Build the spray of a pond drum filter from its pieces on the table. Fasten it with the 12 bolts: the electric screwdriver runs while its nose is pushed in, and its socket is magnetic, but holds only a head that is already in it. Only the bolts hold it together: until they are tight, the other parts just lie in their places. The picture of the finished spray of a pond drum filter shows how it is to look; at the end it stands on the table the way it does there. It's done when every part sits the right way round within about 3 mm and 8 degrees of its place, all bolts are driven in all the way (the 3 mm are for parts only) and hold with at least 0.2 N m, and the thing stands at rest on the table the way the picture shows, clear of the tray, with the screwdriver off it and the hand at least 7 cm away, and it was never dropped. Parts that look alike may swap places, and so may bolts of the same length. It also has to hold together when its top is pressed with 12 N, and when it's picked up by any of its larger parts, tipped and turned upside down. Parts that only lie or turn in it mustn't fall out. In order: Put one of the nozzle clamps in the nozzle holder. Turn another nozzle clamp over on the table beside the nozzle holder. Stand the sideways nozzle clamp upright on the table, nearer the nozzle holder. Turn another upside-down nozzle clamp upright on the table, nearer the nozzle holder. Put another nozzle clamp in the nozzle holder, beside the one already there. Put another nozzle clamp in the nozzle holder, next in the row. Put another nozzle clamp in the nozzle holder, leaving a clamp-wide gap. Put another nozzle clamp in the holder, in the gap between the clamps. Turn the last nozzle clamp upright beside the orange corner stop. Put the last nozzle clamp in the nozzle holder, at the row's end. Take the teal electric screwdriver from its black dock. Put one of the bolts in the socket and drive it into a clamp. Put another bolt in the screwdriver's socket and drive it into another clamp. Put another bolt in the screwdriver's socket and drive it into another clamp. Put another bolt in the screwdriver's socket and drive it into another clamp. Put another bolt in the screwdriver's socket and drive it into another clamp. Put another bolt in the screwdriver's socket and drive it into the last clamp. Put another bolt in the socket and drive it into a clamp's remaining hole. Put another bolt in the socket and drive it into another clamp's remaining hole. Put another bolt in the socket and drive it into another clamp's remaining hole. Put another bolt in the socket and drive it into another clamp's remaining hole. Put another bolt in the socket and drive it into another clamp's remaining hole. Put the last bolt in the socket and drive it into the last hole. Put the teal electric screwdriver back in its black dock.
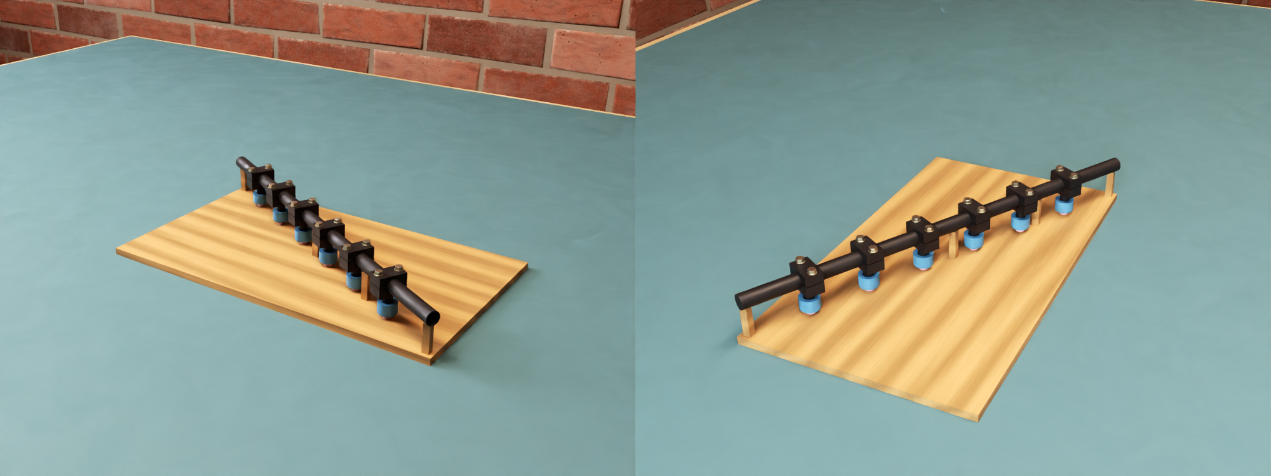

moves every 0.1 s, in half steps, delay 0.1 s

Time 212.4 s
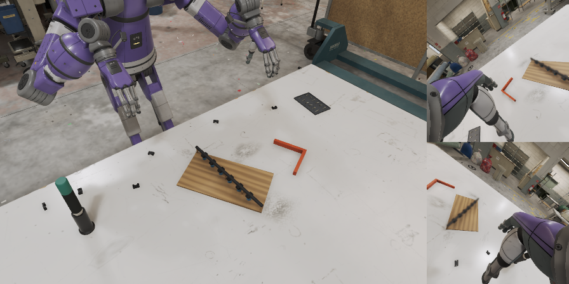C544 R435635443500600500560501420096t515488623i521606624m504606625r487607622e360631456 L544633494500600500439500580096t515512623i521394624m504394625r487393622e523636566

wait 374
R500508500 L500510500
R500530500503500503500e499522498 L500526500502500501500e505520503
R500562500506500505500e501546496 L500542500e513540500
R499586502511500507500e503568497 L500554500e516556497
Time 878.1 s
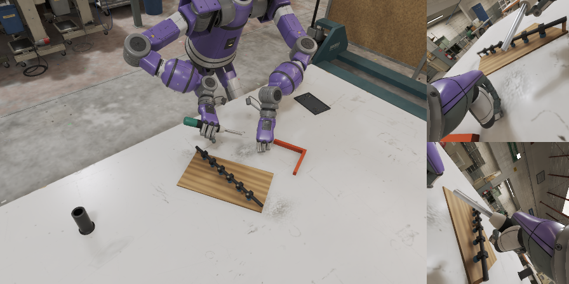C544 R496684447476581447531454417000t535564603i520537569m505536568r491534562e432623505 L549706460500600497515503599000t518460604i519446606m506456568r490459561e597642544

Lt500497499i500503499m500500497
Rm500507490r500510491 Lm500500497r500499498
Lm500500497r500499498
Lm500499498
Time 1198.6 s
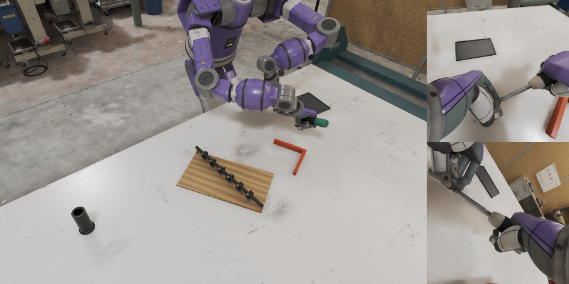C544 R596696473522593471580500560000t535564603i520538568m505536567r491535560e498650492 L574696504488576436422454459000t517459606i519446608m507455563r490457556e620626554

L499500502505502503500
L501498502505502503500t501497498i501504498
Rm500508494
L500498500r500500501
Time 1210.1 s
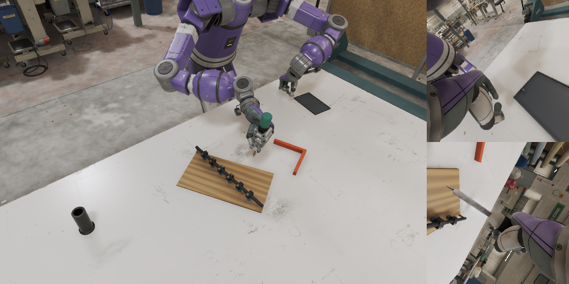C544 R531655410459522412591514461000t535564603i520538567m505537567r490535560e462642492 L593698544505599489527488404003t517466606i518440608m507456574r490460566e637632579

R447490449475522501500i501509490 L542504506513470509500
R458498458479518500500 L537502505511474507500
R472508471485512500500 L526502504507482504500
R485514484492508500500e508506498 L518502503507488502500
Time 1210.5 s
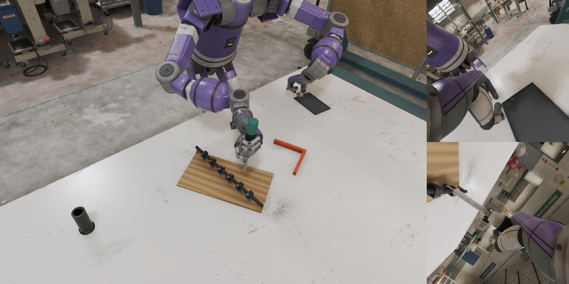C544 R519653399445506417583506445000t535564603i520538568m505537567r490535560e463644493 L601699545500600499548499412003t517466606i518440608m507456574r490460566e639632585

R492514494
R497510497m501508493
L502498499500498500500
R500502500501500498500
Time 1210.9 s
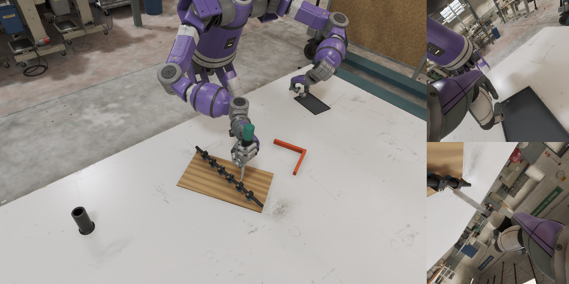C544 R517655397442502419581504442000t535564603i520538568m505537567r490535560e464645493 L603699546499600502553503415003t517466606i518440608m507456574r490460566e640632586

R501500502i502508489 L500500500500500500500
hold
Rm500508493
hold
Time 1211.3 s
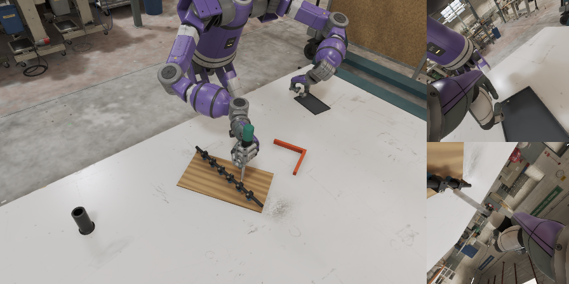C544 R517656397442502419581503442000t535564603i520538568m506537567r490535560e464645493 L604699546499600503553503415003t517466606i518440608m507456574r490460566e640632586

Rm499508493
hold
Ri501509490
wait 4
Ri500509489
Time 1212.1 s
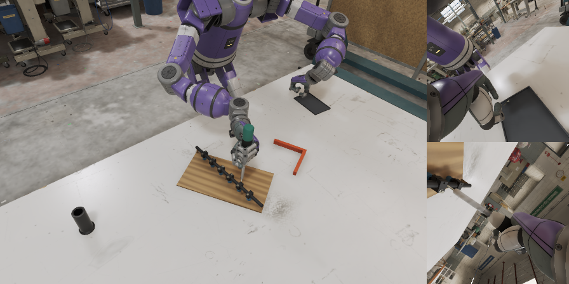C544 R517656397442502419581503442000t535564603i520538568m505537567r490535560e464645493 L604699546499600503553503415003t517466606i518440608m507456574r490460566e640632586

hold
hold
hold
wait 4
Ri501508490m501508493
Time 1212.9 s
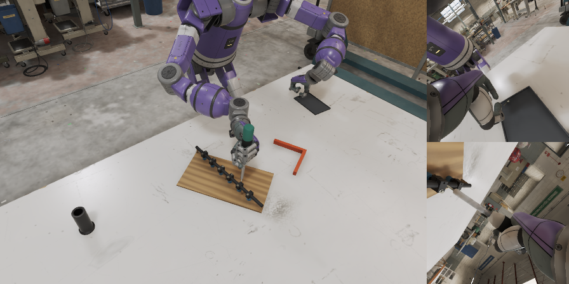C544 R517656397442502419581503442000t535564603i520538568m505537567r490535560e464645493 L604699546499600503553503415003t517466606i518440608m507456574r490460566e640632586

R501502498
R501506498
R501508498
R502508499
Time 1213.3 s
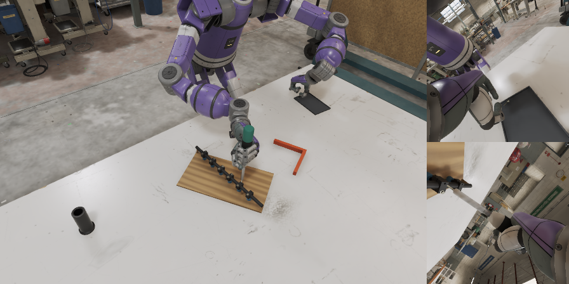C544 R517657397442502419581503442000t535564603i520538568m506537567r490535560e465646493 L604699546499600503553503415003t517466606i518440608m507456574r490460566e640632586

R500506500m500508493
R500504500i501508489
hold
hold
Rm499508493
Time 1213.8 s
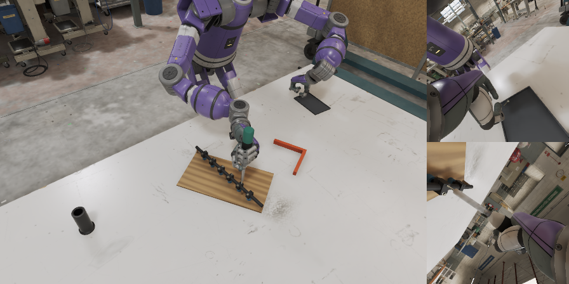C544 R517658397442503419581503442000t535564603i520538567m506537567r490535560e465646493 L604699546499600502553503415003t517466606i518440608m507456574r490460566e640632586

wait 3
R498500501
R496500501
hold
Ri502509490
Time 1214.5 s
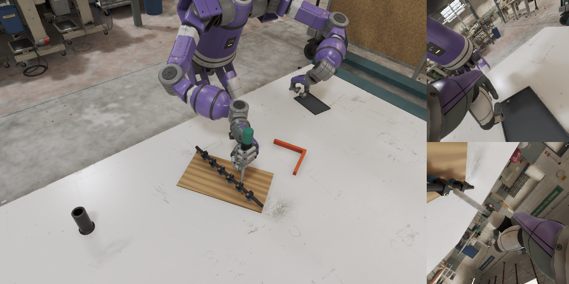C544 R517658397442503419581503442000t535564603i520538567m505537567r490535560e465646493 L604699546499600503553503415003t517466606i518440608m507456574r490460566e640632586

Rm500508494r500510494
R501498502
R503498503
R505498503
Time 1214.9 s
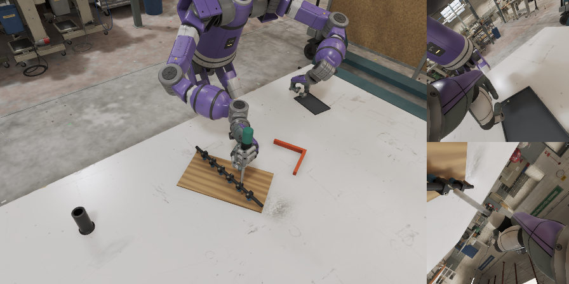C544 R517658397442503419581503442000t535564603i521538568m505537568r491535561e465646493 L604699546499600503553503415003t517466606i518440608m507456574r490460566e640632586

R504498499i501508489m500508493
R503498497
R501498496
R499500496r499509493
